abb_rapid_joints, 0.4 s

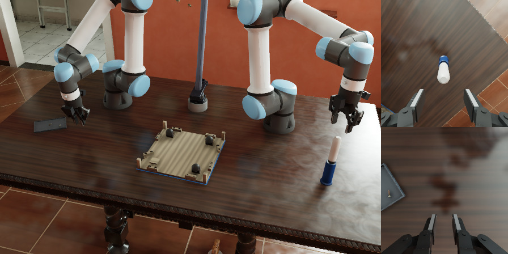R joints -26 -7 136 119 96 -25, 389 -461 87, -19 -1 -98, 1 100 -2, 26. L joints -49 -11 110 99 89 -98, 429 635 284, 2 -1 -100, 75 66 0, 63. Camera 1724 401 1075, -80 -20 -56, -25 97 1
T_ROB_R: MoveAbsJ [-26.4,-6.9,135.6,118.8,95.7,-25.2], vmax, fine, tool0;
T_ROB_R: g_MoveTo 26.1;
T_ROB_L: MoveAbsJ [-49.4,-11.3,109.6,98.5,88.6,-98.1], vmax, fine, tool0;
T_ROB_L: g_MoveTo 62.6;

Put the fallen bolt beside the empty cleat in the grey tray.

T_ROB_R: MoveAbsJ [-12.4,-5.9,133.7,119.7,90.2,-0.1], vmax, fine, tool0;
T_ROB_L: MoveAbsJ [-49.4,-11.3,109.6,98.5,88.5,-98.2], vmax, fine, tool0;
